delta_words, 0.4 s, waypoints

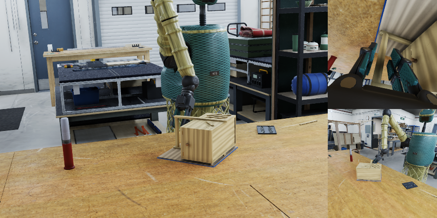R 53 509 1857, -28 81 -52, 88 0 -48, 35. Base. Camera 626, -1 22 97, 100 5 0

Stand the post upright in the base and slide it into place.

R right 7 up 28 away 15 B500500500
